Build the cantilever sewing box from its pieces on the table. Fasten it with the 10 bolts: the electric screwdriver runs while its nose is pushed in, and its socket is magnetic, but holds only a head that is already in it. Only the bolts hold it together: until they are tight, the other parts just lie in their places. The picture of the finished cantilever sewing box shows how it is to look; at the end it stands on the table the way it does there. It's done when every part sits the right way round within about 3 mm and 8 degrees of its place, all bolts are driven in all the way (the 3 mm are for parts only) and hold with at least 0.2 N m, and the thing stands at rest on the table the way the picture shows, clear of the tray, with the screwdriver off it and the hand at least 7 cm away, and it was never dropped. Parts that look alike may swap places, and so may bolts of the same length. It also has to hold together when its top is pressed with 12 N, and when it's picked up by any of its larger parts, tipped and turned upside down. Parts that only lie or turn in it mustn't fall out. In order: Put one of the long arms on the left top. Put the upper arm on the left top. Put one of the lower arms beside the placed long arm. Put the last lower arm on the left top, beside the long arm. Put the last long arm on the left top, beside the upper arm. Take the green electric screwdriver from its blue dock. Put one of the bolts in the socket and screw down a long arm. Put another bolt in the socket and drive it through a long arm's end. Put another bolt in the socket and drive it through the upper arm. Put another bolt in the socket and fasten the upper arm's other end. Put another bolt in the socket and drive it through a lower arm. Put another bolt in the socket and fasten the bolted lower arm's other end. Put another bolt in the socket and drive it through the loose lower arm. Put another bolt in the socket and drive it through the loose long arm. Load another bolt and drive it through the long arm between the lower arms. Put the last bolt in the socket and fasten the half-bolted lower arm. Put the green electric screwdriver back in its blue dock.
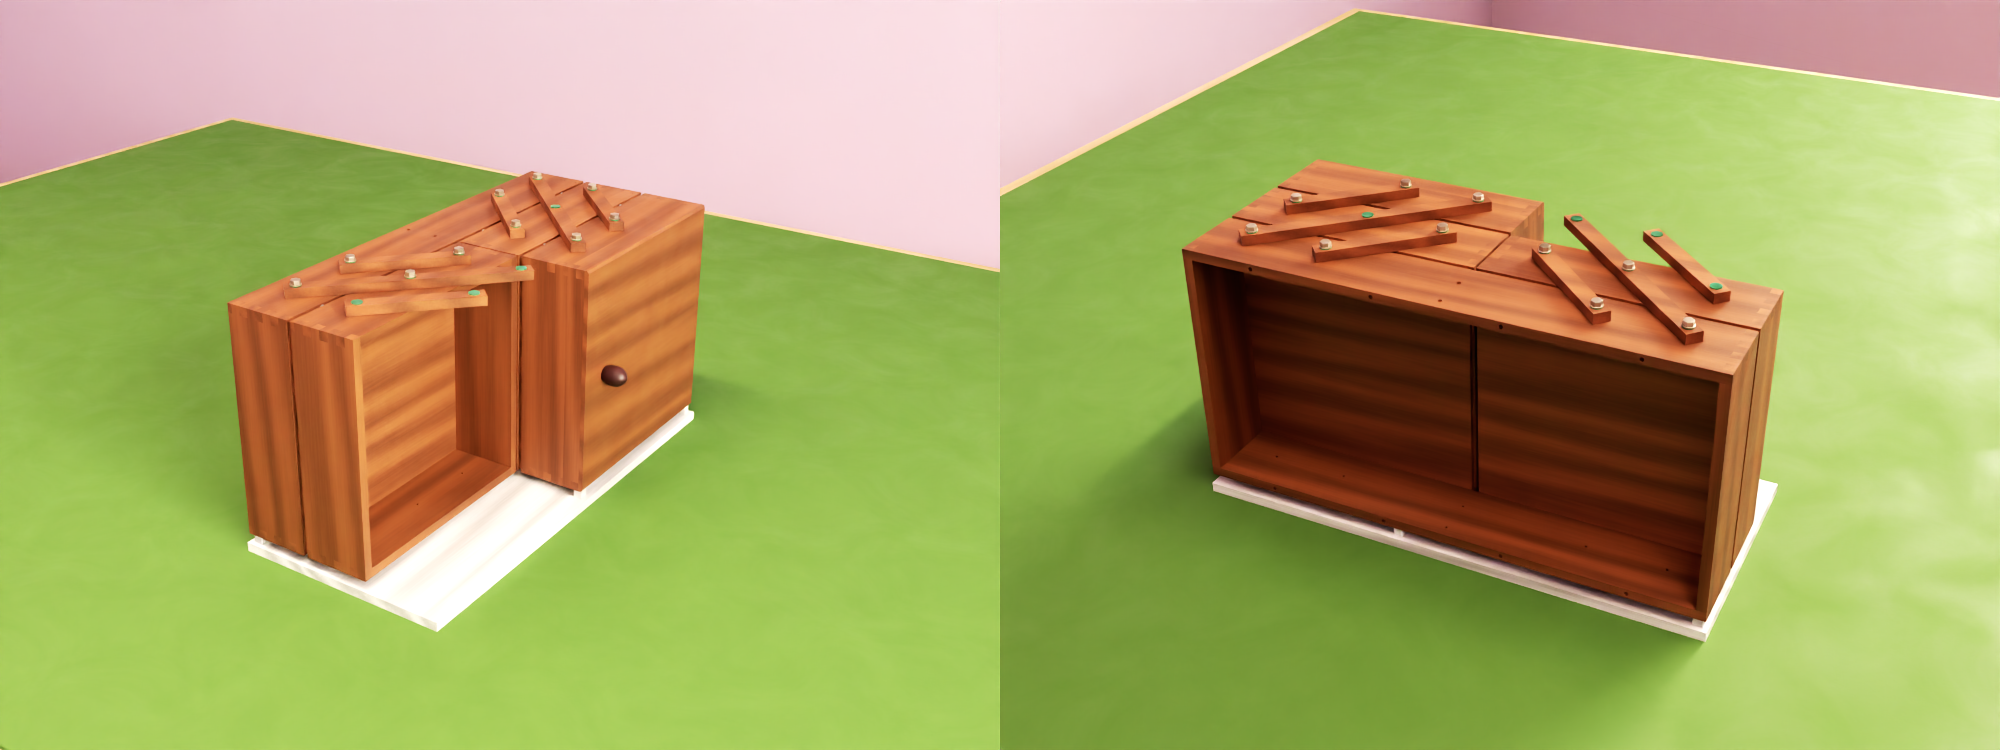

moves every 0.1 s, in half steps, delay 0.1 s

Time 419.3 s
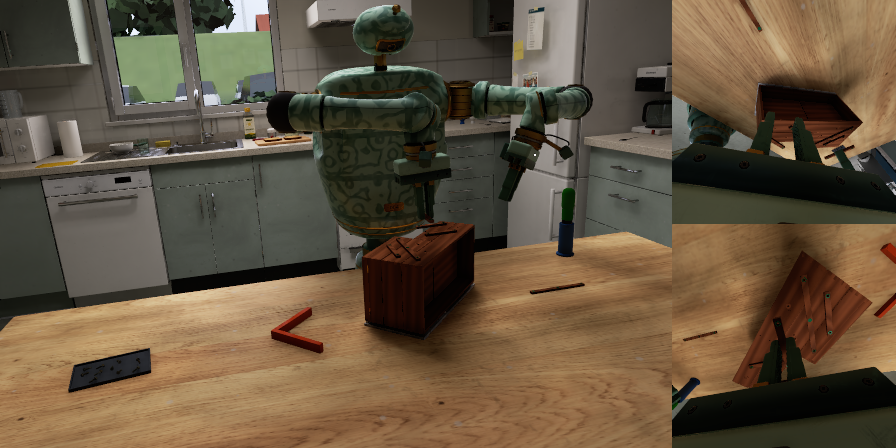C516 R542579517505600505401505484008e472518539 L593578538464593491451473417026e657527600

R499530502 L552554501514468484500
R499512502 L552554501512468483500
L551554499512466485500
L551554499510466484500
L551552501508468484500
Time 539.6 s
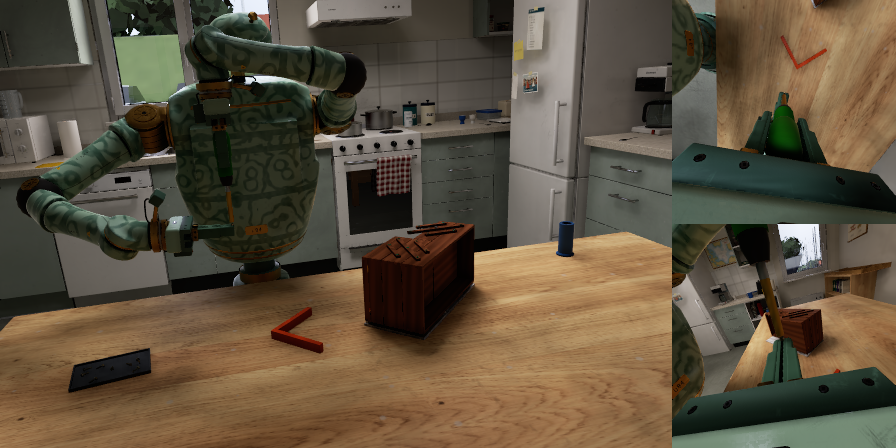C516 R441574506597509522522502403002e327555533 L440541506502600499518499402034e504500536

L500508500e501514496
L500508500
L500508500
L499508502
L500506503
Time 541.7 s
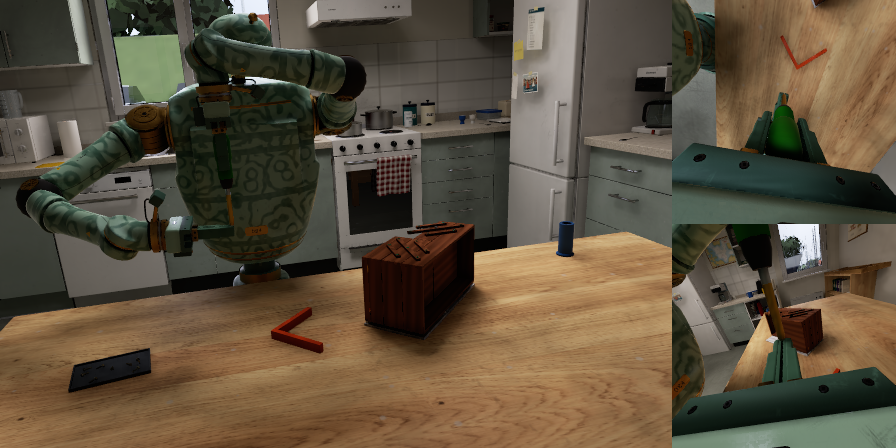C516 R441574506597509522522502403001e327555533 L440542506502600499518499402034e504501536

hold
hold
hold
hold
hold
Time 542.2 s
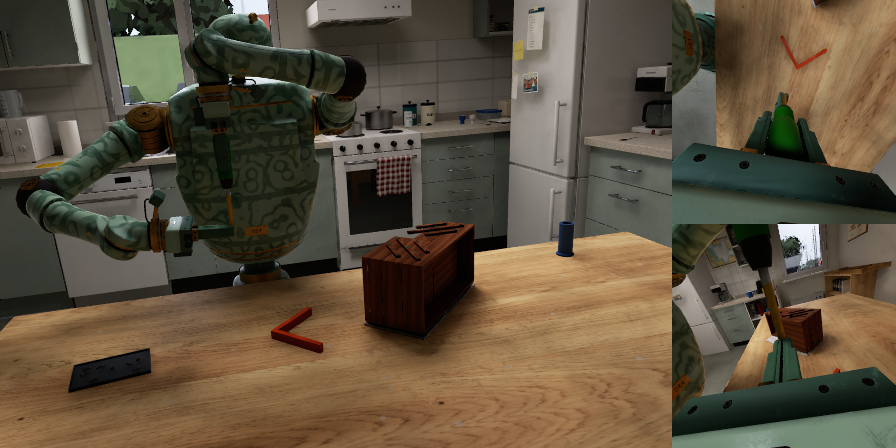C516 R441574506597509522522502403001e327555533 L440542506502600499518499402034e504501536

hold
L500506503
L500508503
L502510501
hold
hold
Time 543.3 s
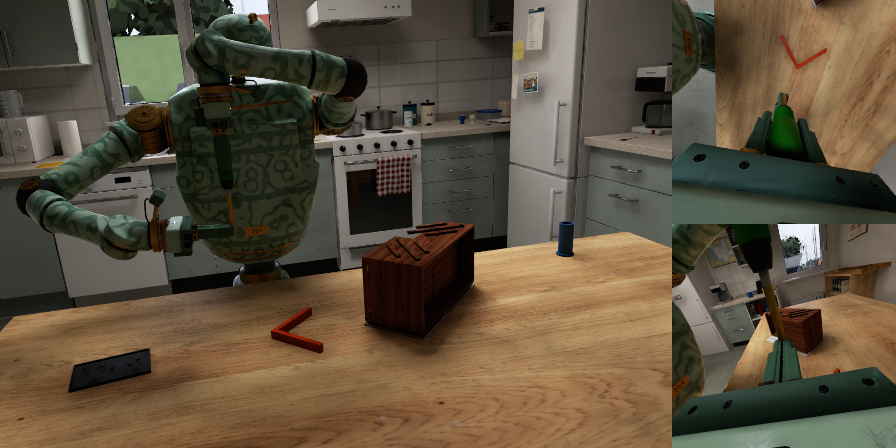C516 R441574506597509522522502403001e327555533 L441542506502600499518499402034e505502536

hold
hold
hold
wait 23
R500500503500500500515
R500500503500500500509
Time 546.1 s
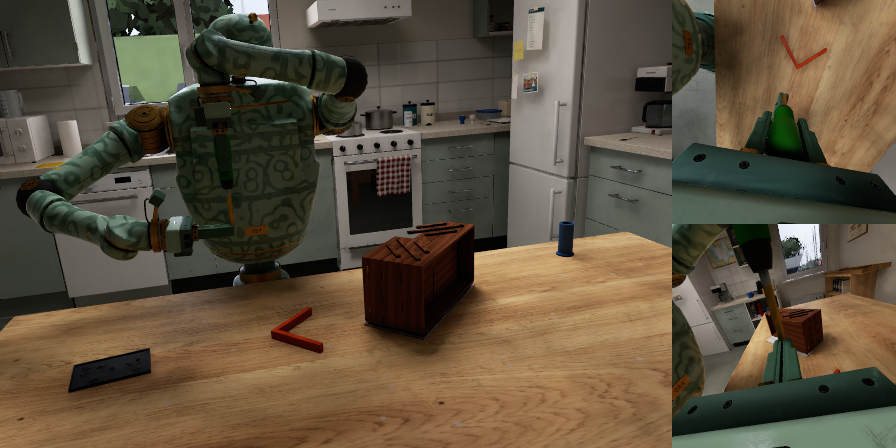C516 R441574506597509522522502403002e327555533 L441542506502600499518499402034e505502536

hold
R500498500
R496498499
R476500495496500502500
R454504491490500503506 L502496501
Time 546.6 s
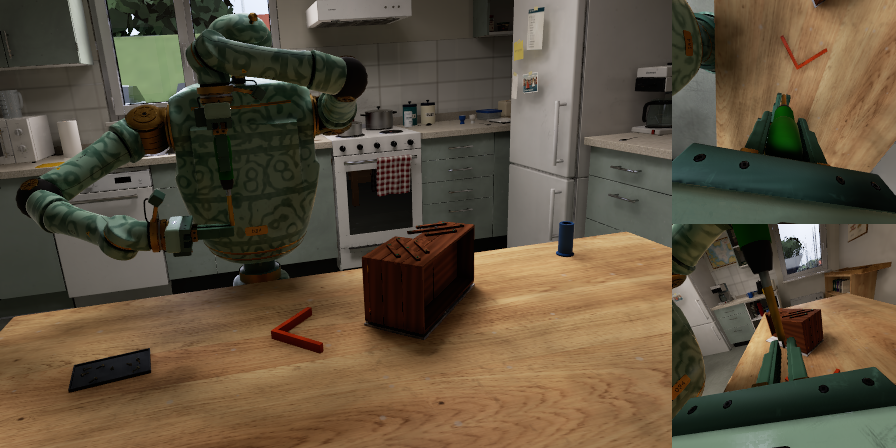C516 R441574506597509522522502403010e327555533 L441542506502600499518499402034e505502536

R448510486481498509500 L511488506
R453518483472496514500 L526482512
R465522484467496518500 L557488520
R472526487467494518500 L584500527
R478524489467492518500 L598504533
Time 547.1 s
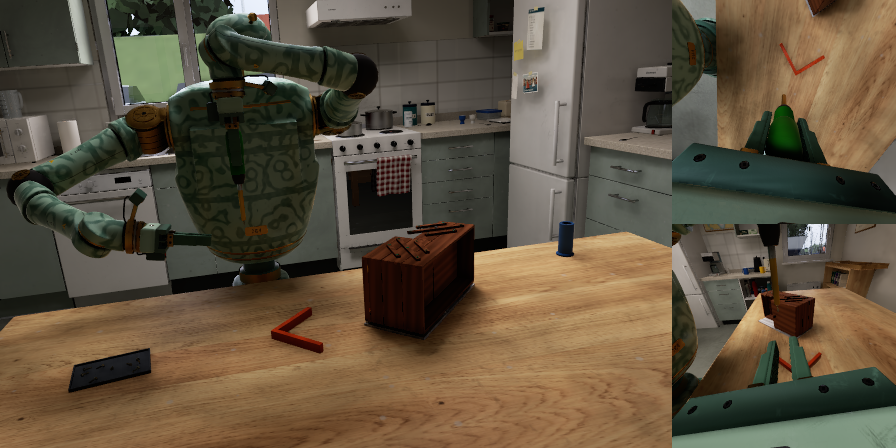C516 R429578502595524521525484405016e322550536 L449540509502600499518498402034e511501537

R480524487464492518500 L599504534
R478524489466490519500e498474493 L598506535e593516539
R478524489467488518500 L600508537
R480524487467488518500 L603508536
R480526487469488519500 L602506533
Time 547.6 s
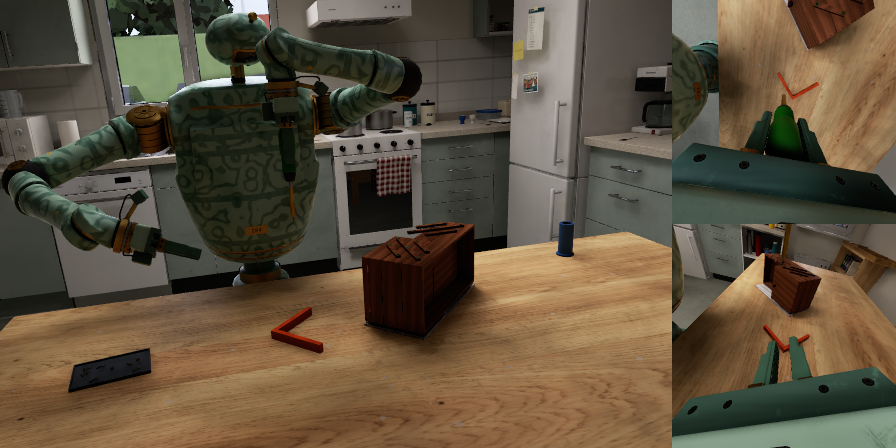C516 R423585498588544519538461416016e321545535 L474543517501600499518498402034e536504547

R478524489469486519500 L605504536
R478524489469484519500 L606502539
R478522489470482520500 L606504539
R477524488471482519500 L605504536
R478524486471482519500 L605502533
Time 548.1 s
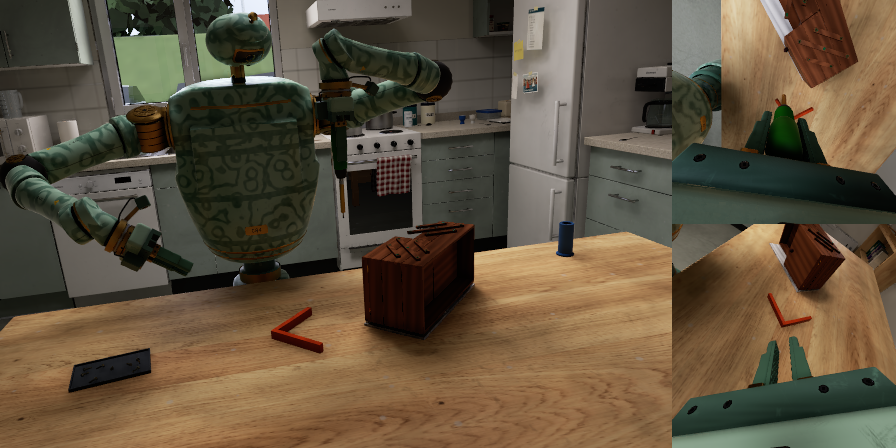C516 R418591495576563515556448436016e321542533 L502545527501600499518499402034e557506566

R477524488473480520500 L604502535
R477524488475478521500 L605502536
R477524488475478521500 L604506537
R475524487476478519500 L603506536
R475522487476476519500 L601506535
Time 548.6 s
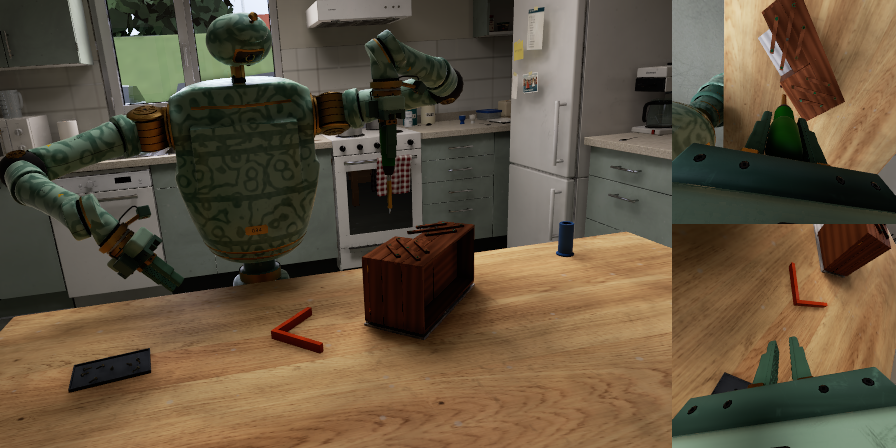C516 R412598491562578511575446461016e323539531 L528546535501600499518499402034e569510590

R474522488477476521500 L604506535
R476522489479476522500 L604506535
R475522487479474522500 L604506535
R475522487480472520500 L603506532
R475522487482472521500 L597514530
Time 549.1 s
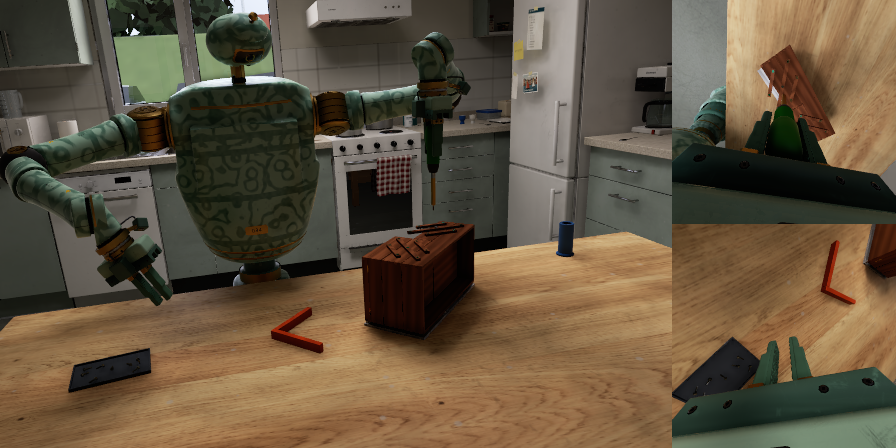C516 R405604488544589507589456491016e325537528 L555548544501600499518499402034e573517609

R475522487483474523500 L587524527
R475522487485472521500 L557536517
R476522489486470522500 L526540509
R474520488486470522500e517484483 L506526502
R472520487488472523500 L502508501
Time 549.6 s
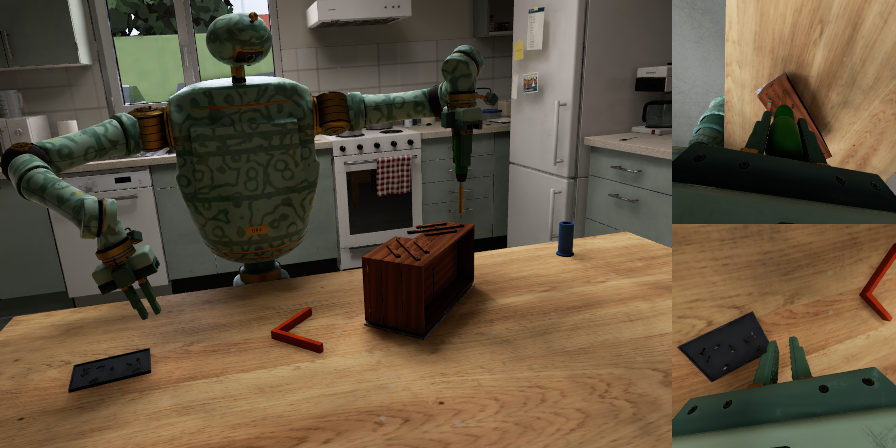C516 R399610485525597503595475520016e329535524 L570556549502600499518499402034e573522618

R472522487489472522500
R475528487491470523500
R476542489491470523500
R478552489493472522500
R485554494496480515500
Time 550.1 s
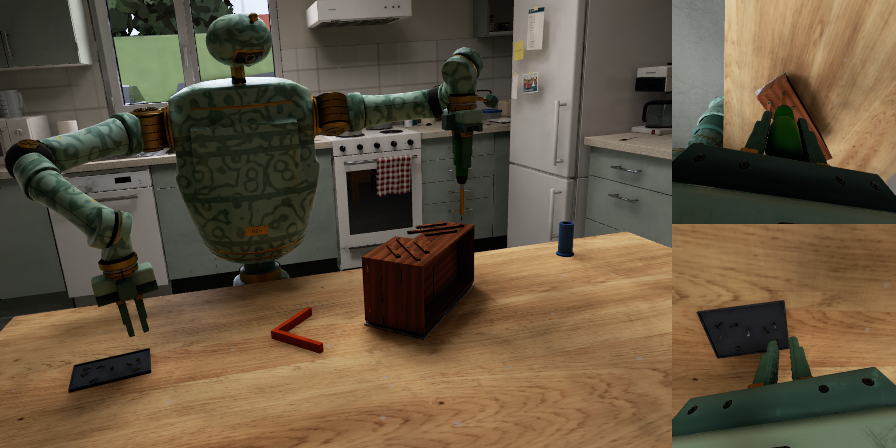C516 R392619481505600498589496546016e335533520 L571557549502600499518499402034e573523618

R491548498498490509500
R496530502498496503500
R499510502
hold
hold
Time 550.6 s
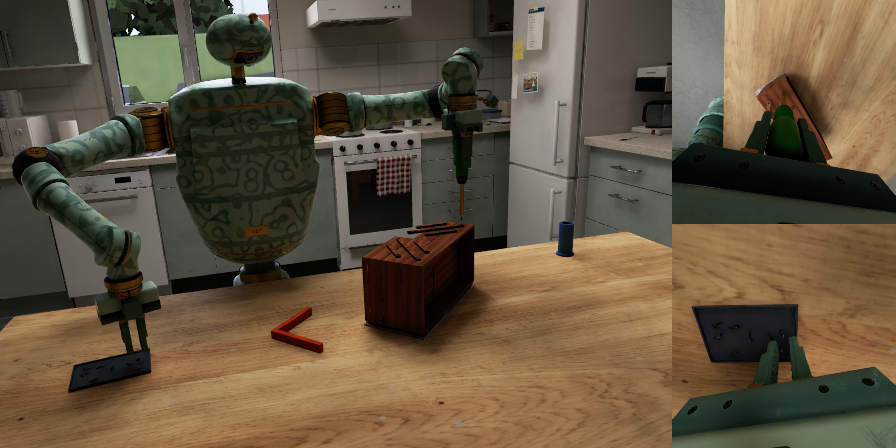C516 R391627481500600497585502553016e339537518 L571557549502600499518499402034e573523618

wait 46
R500500500500500500493
R500510500 L497502500
R500526500 L497506500
R500530500 L497508500
R500524500 L497506500
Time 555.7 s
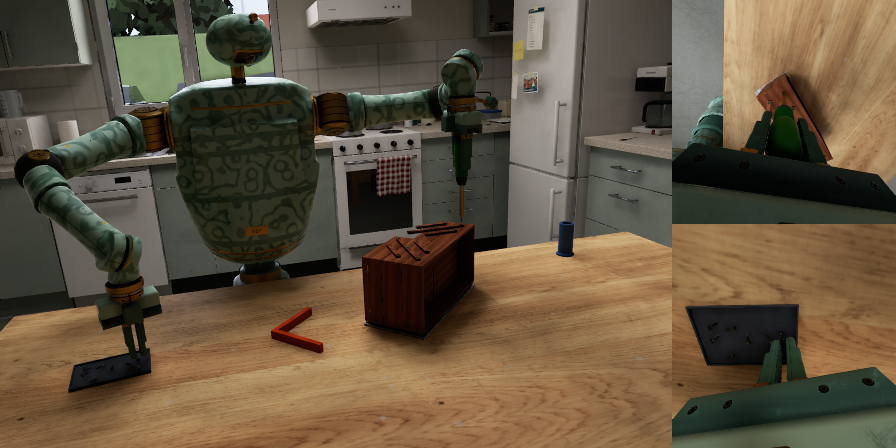C516 R391630480500600497585502553008e340538518 L570558549502600499518499402034e573523618

R500516500
R499512502 L499500502
hold
hold
R500500500500500500492
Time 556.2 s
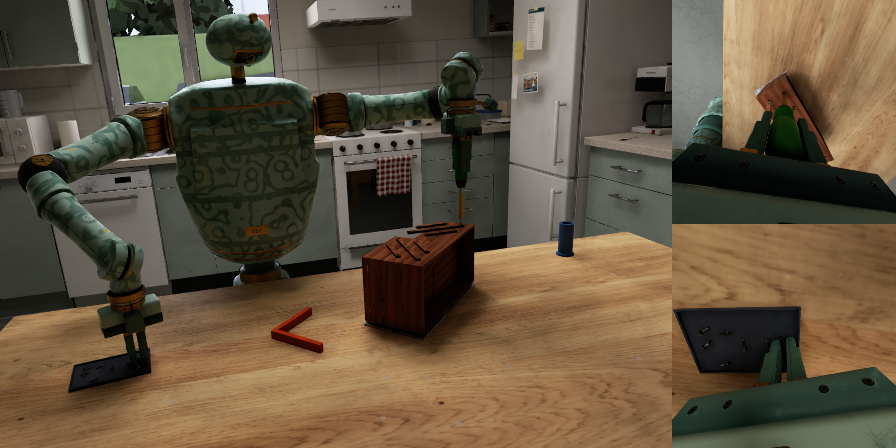C516 R391634480500600497585502553008e341540518 L570559549502600499518499402034e573523619

hold
hold
L500500500
hold
hold
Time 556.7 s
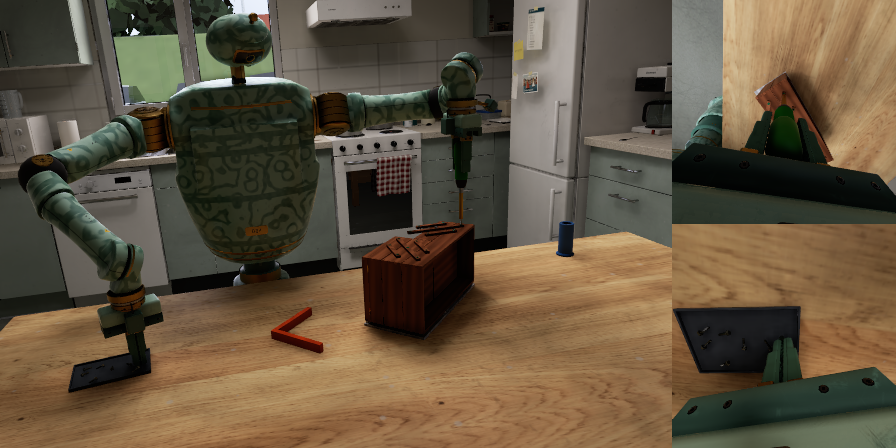C516 R391634480500600497585502553002e341541518 L570560549502600499518499402034e573523619

L499498502
L499500502
L499502502
L499502502
hold
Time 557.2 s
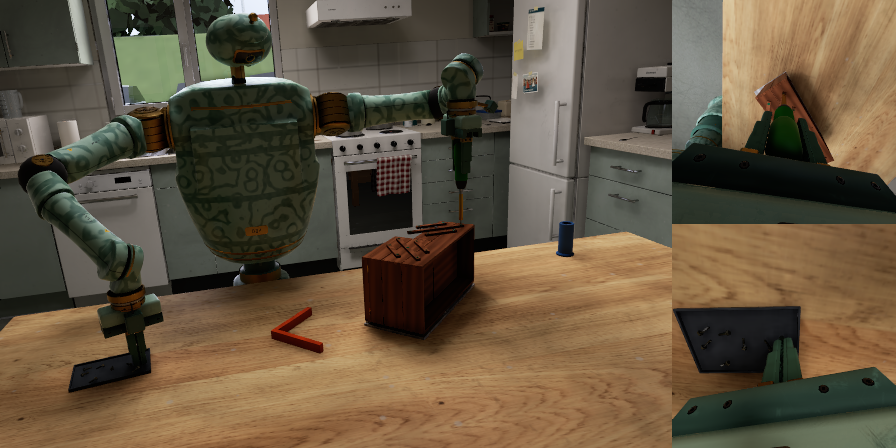C516 R391634480500600497585502553002e341541518 L570560549502600499518499402034e573523619

hold
hold
hold
hold
hold
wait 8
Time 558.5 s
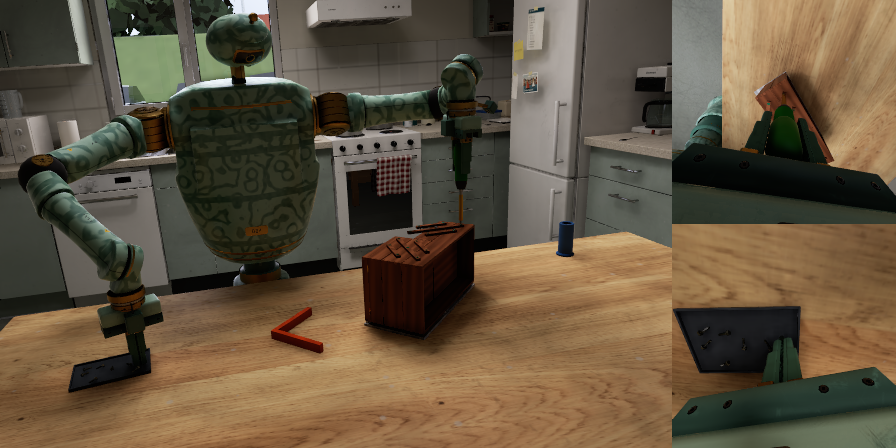C516 R391634480500600497585502553002e341541518 L570560549502600499518499402034e573523619

hold
hold
hold
hold
hold
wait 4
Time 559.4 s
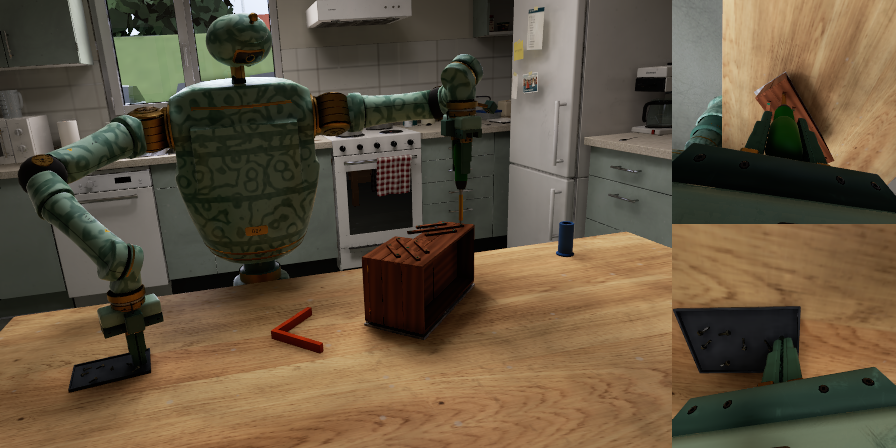C516 R391634480500600497585502553002e341541518 L570560549502600499518499402034e573523619

hold
hold
hold
R499496502
R500476503501504498500 L500502500
R505452504505508494500 L500506500
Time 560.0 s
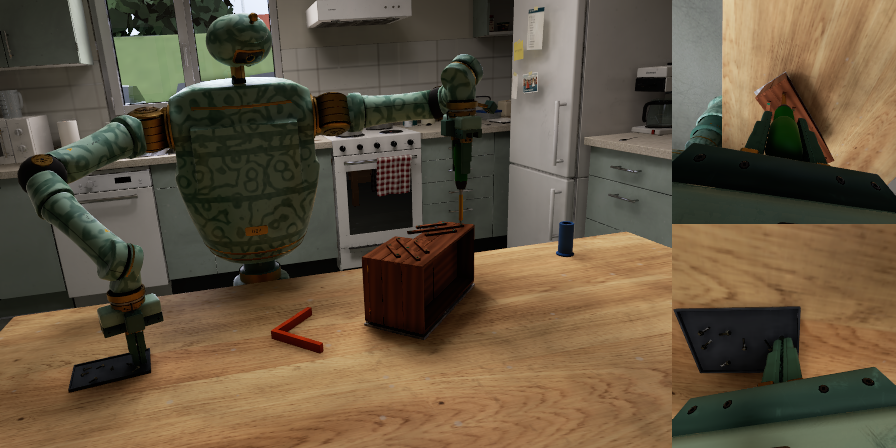C516 R391633480500600497585502552002e341540518 L570560549502600499518499402034e573523619

R512442507511516488500 L499508502
R522446511515522484500 L499508502
R526454515519524481500 L500508503
R528462513520526480500 L502510501
R528468513521526481500 L502510501
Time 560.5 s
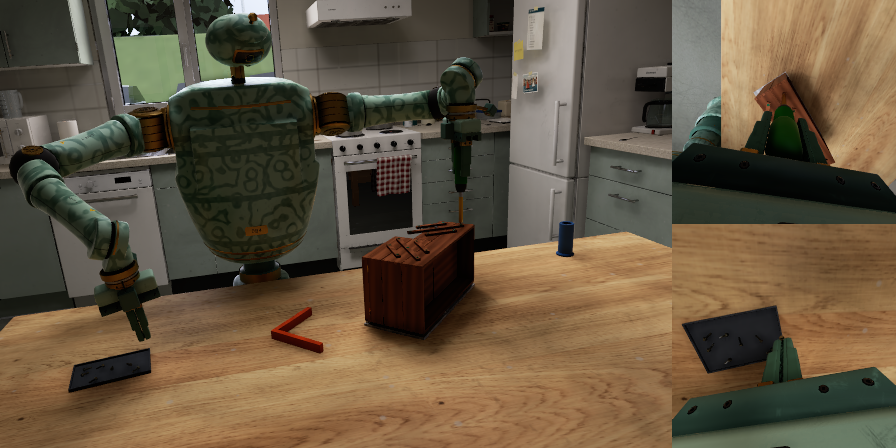C516 R395620483513599507592485536002e337536519 L570562549502600499518499402034e573523619

R529470514521526481500
R529470514523526482500
R529470514524526485500
R529470514524524485500
R529470514526524485500
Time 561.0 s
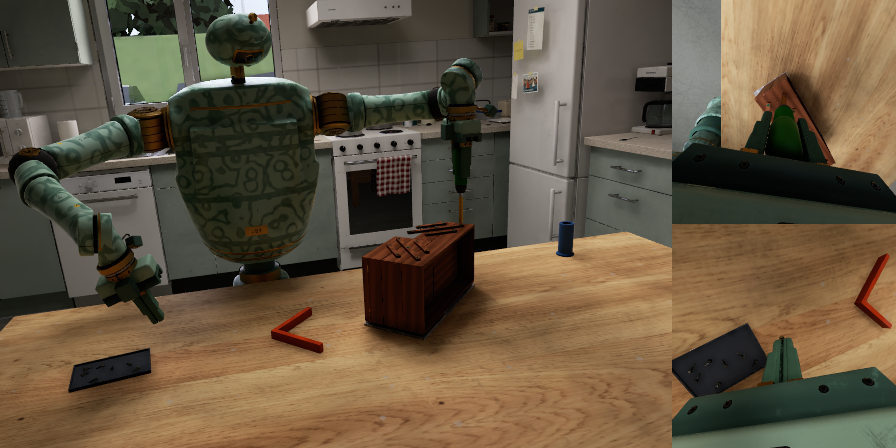C516 R403612486531593521594467509002e335537520 L570563549502600499518499402034e573524619

R529470514526522485500
R530470513527522487500
R530468513528522489500
R528470513530522487500
R526470515530520487500
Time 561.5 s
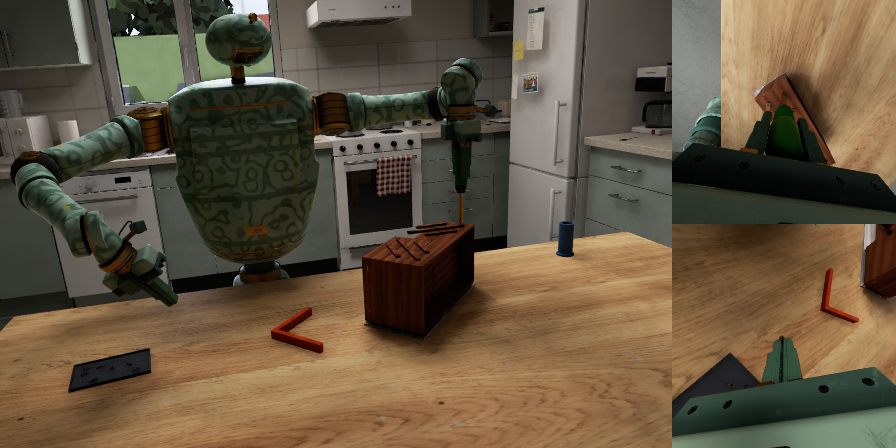C516 R411604490547581535588457480002e336539520 L570563549502600499518499402034e573524619

R526468515530520490500 L499506502
R528468513532518491500 L500508503
R529468511533518489500
R529470511533516489500
R529470511532516491500
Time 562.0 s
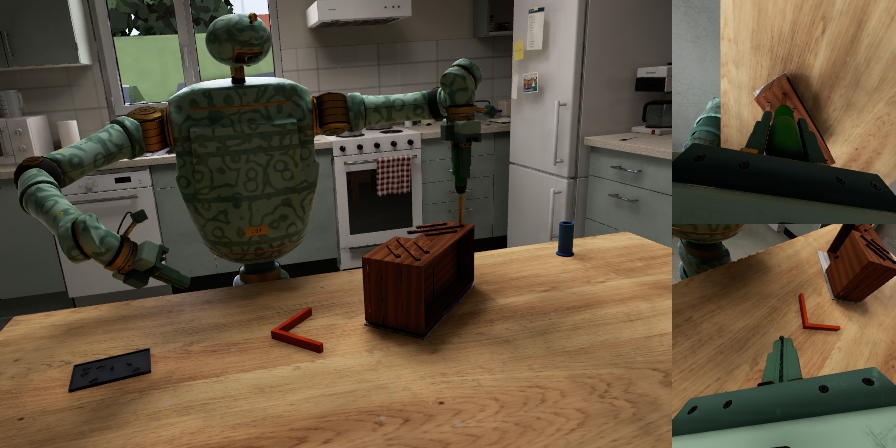C516 R418596493561564546578459453002e337542520 L570563549502600499518499402034e573524620

R528468513533514492500
R525466513534514491500e508506499
R525468513536512492500
R528470513535512493500
R528468513535510493500
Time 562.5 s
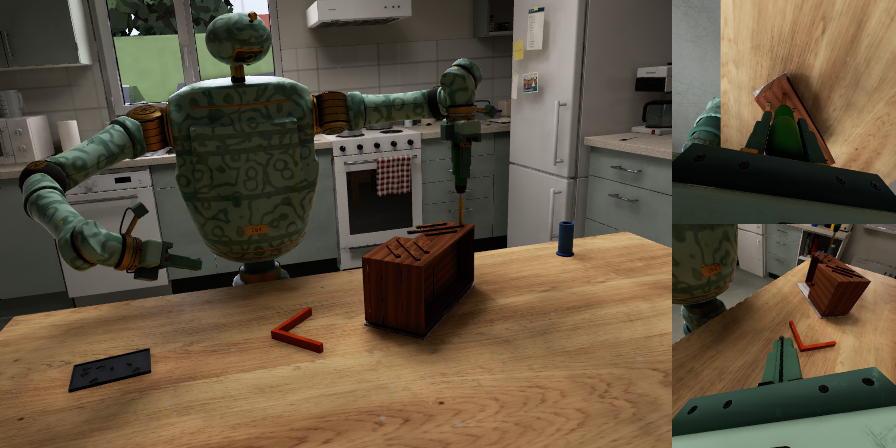C516 R424588496571544555569471433002e339544520 L570563549502600499518498402034e572523620

R526466512536510492500
R528464513538508493500
R533464517536506495500
R541464525536504495500 L500508503
R547464530532504494500
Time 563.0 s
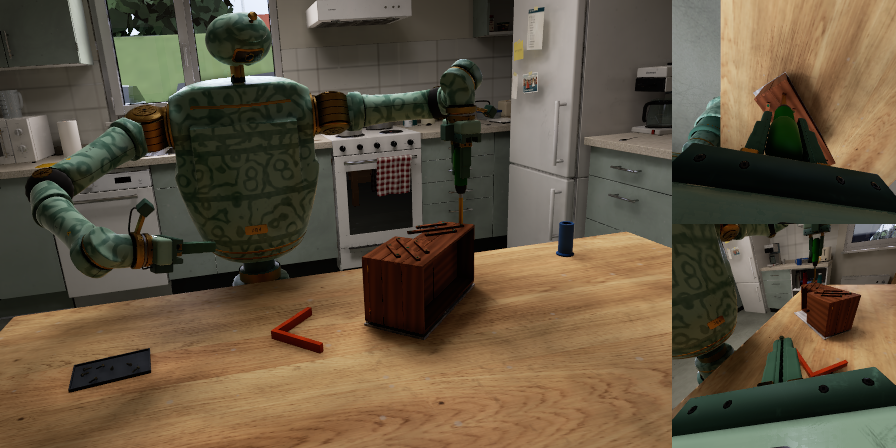C516 R432579500577522560563492422002e342548520 L570563549502600499518499402034e572523620

R546472532524502495500
R541482528514502498500
R524490518 L502506501
hold
L500506500
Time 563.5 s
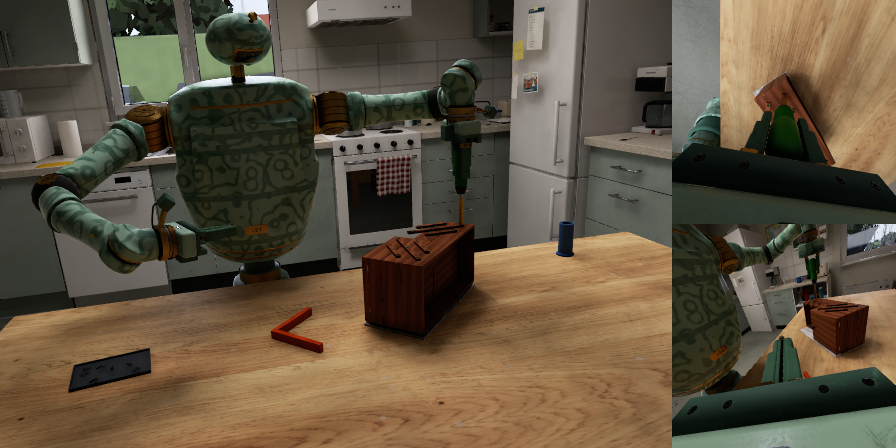C516 R441574507579511561561502421002e344552520 L570563549502600499518499402034e572523620

hold
L500508500
hold
L502506501
hold
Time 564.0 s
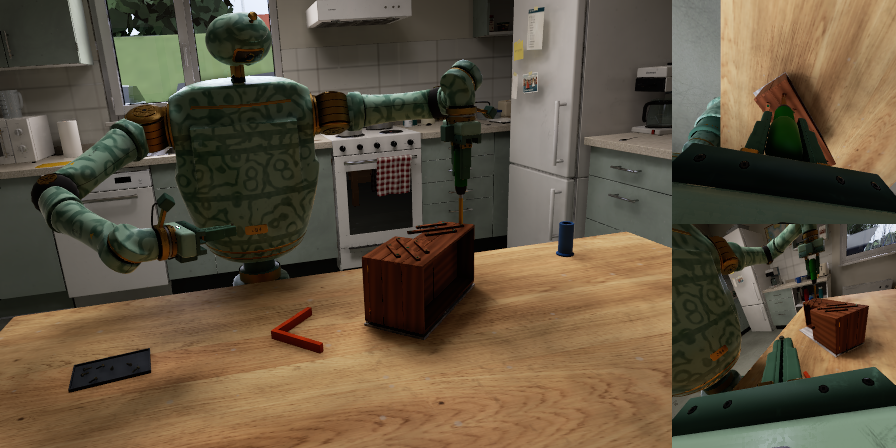C516 R441574507579511561561502421002e344552520 L570563549502600499518499402034e573523619

hold
hold
hold
hold
hold
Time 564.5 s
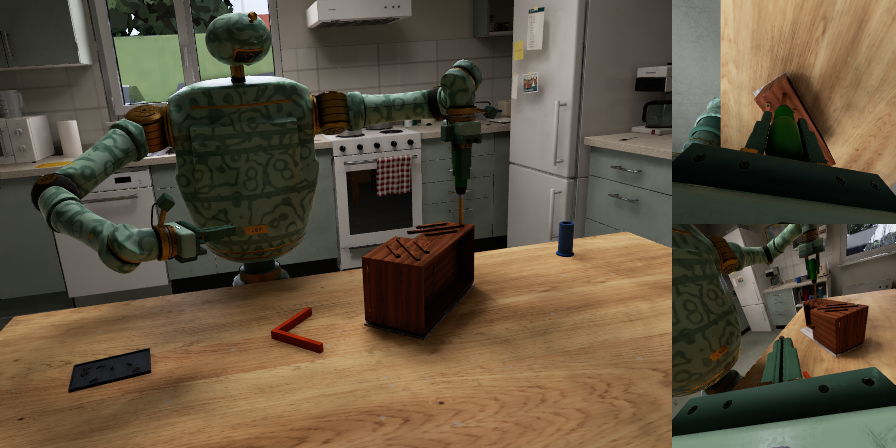C516 R441574507579511561561502421002e344552520 L570563549502600499518499402034e573523619

hold
hold
hold
hold
hold
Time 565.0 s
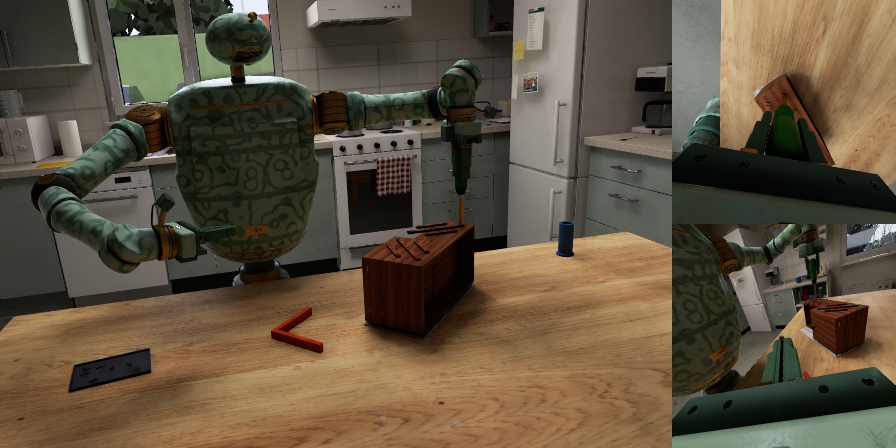C516 R441574507579511561561502421002e344552520 L570563549502600499519499402034e572523620

hold
hold
hold
hold
hold
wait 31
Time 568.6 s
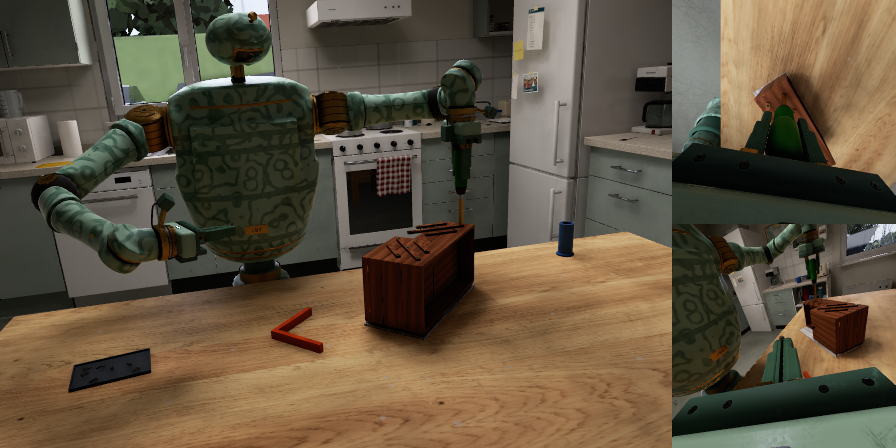C516 R441574507579511561561502421002e344552520 L570563549502600499518499402034e573523620

hold
hold
hold
hold
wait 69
L502498501
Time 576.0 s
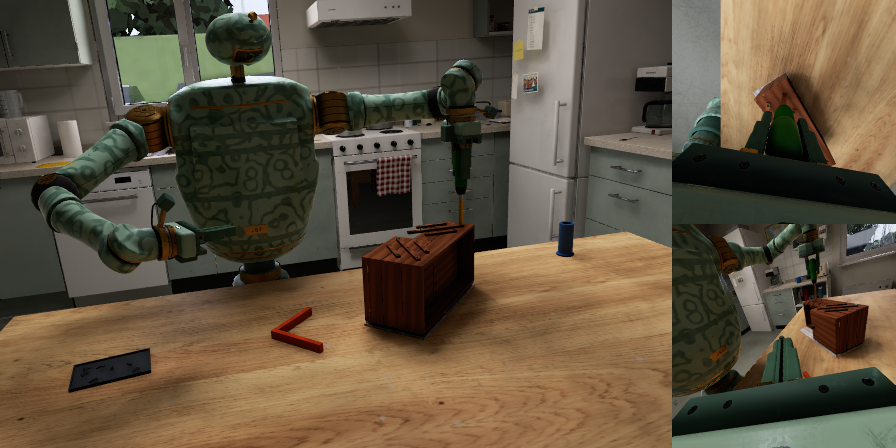C516 R441574507579511561561502421002e344552520 L570563549502600499518499402034e573523620

L502486501
L497468500
L494448498
L469446492
L437456481
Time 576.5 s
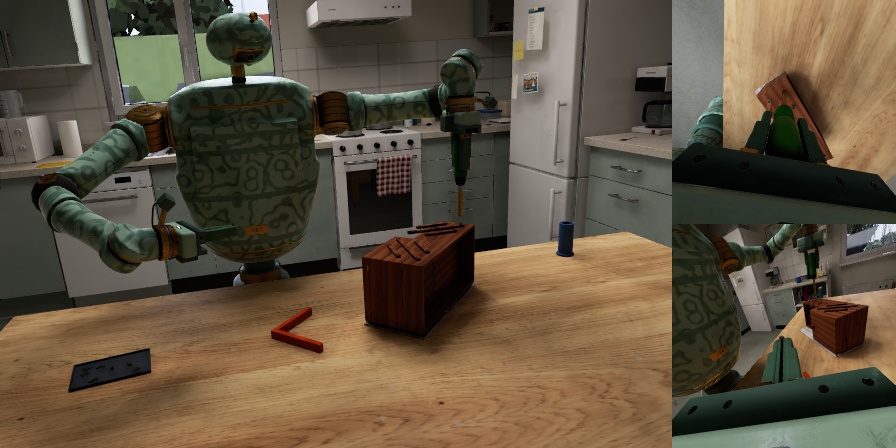C516 R441574507579511561561502421002e344552520 L569556548502600499518499402034e573522618

L413468473
L404474469
L401478469
L401480469
L401482469e489470434
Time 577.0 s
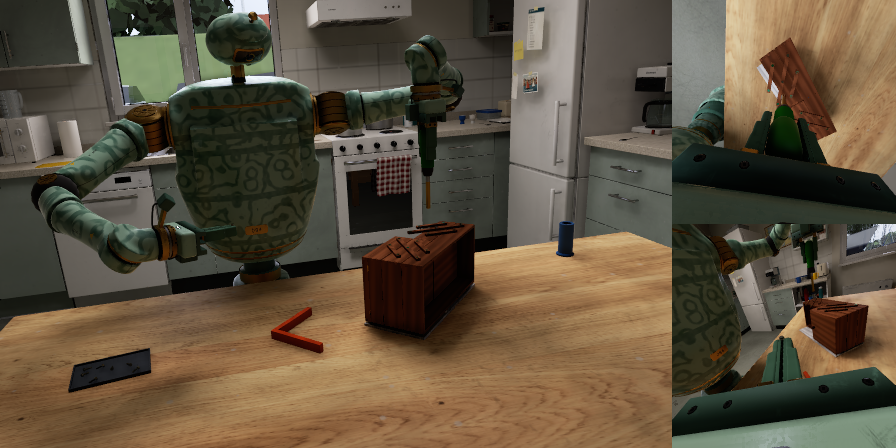C516 R441574506579511561561502421002e344552520 L546549541502600499518499402034e573516606

L399482468
L397480468
L398480469
L398482469
L399484468
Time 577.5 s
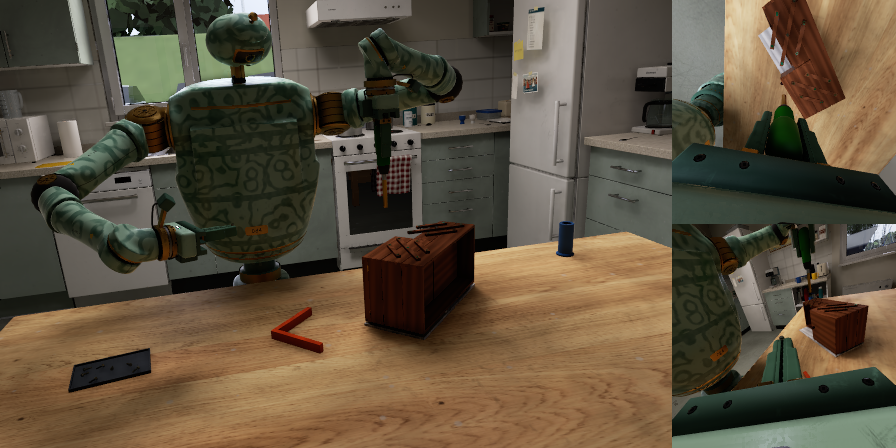C516 R441574506579511561561502421002e344552520 L521545533502600500518499402034e568509586

L397486468
L397486468
L398486467
L398484467
L396486465
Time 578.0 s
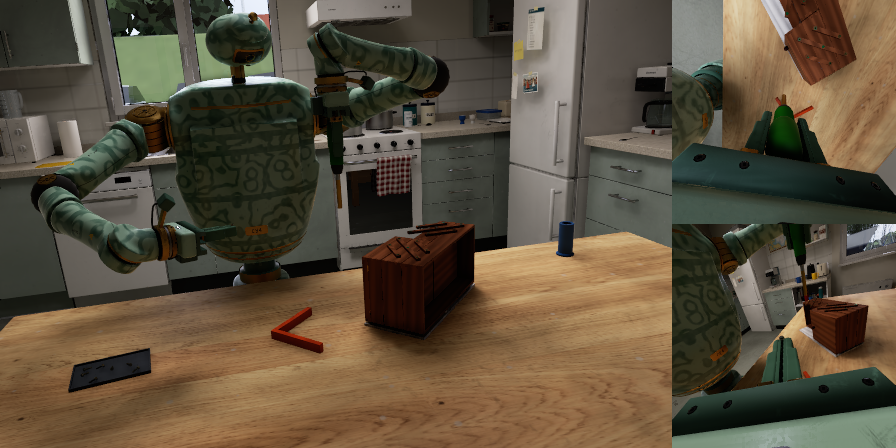C516 R441574506579511561561502421002e344552520 L494541524502600500518499402034e555504564

L396488465
L401490466
L399492468
L399494465
L397496464
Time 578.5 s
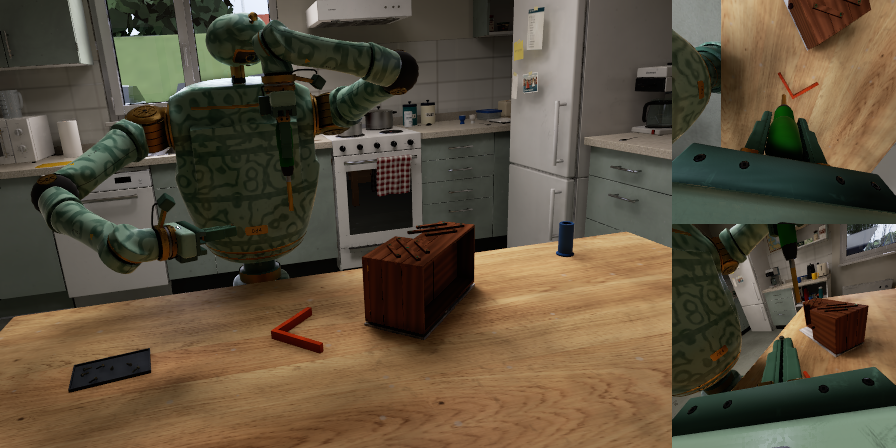C516 R441574506579511561561502421002e344552520 L468539515502600500518499402034e534500547

L400494463
L401492466
L414494471
L434500481
L461502489
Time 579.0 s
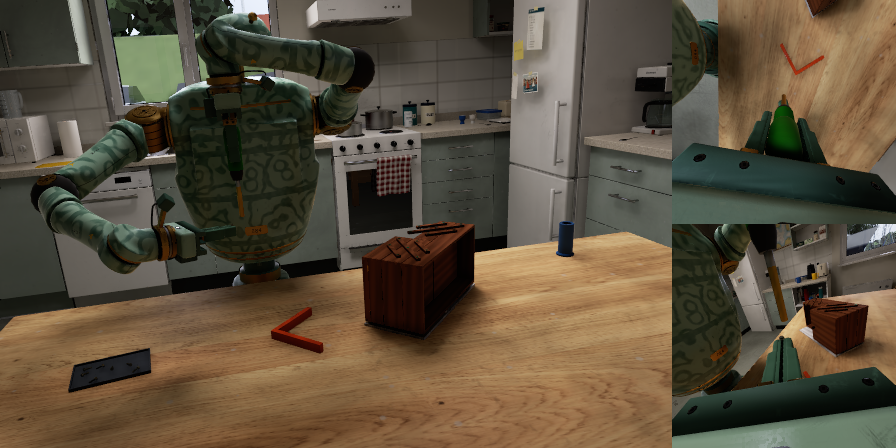C516 R441574506579511561561502421002e344552520 L444538507502600500518499402034e509497538

L484500495
hold
hold
hold
hold
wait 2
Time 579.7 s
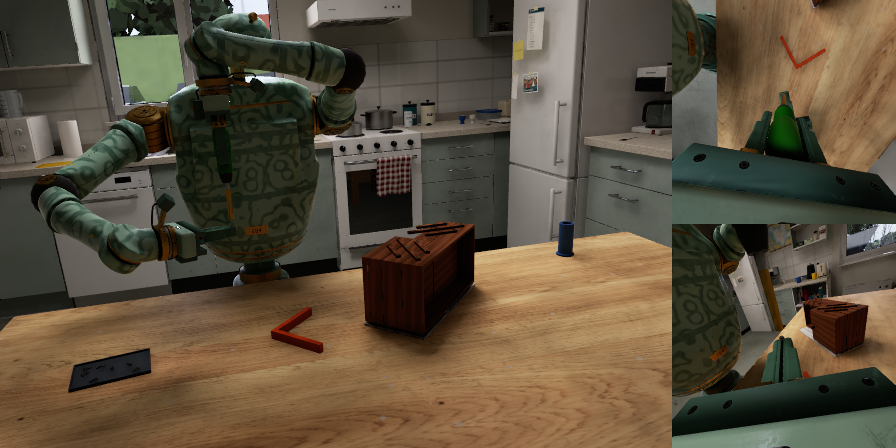C516 R441574506579511561561502421002e344552520 L441539506502600499518499402034e504498537

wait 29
L500502503e502512497
Re501494498 L500510503
R500498500 L500514503
L499510502
R500500503 L499510502
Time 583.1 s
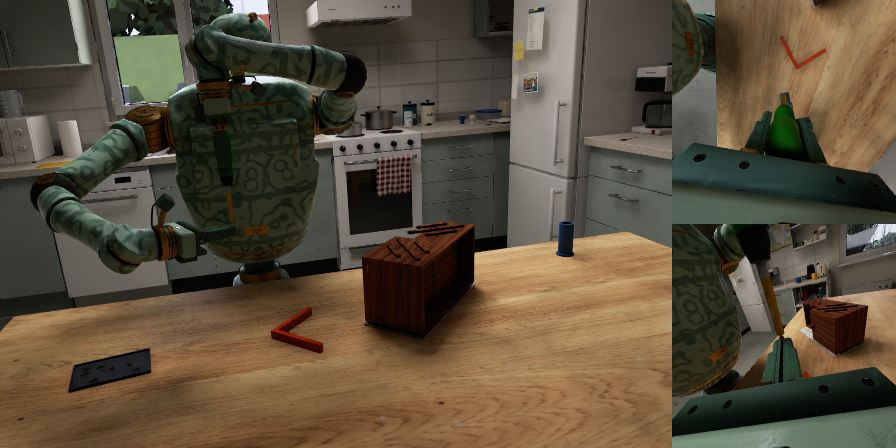C516 R441574506579510561561502421002e344551520 L441541506502600499518499402034e505499537

L500506500
L500508500
L500510503
L500510503
hold
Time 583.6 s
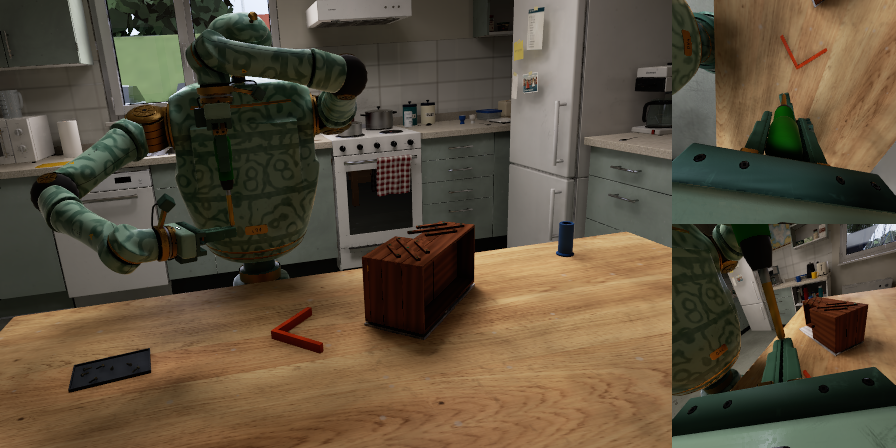C516 R441575506579511561561502421002e344551520 L441543506502600499518499402034e505501536

L499500502
L499494502
L499494502
hold
hold
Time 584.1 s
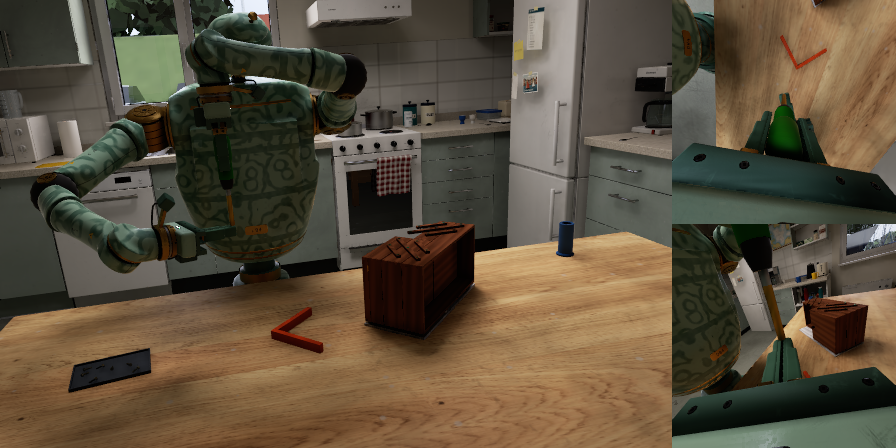C516 R441574506579511561561502421002e344551520 L441542506502600499518499402034e505500536

hold
hold
hold
hold
R500498503501500498500
hold
hold
R500498500
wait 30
R500498503500500500514
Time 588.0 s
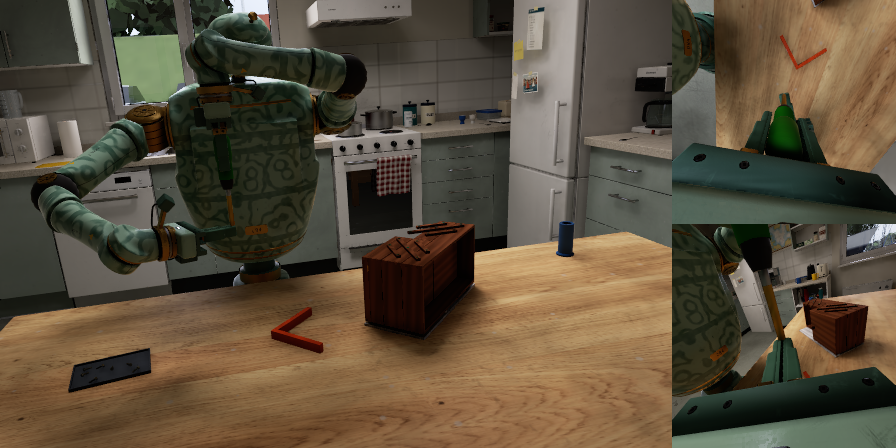C516 R441574506579510561561502421002e344551520 L441542506502600499518499402034e505500536

R500498503500500500508
hold
hold
R498500499
R481502489500500503500
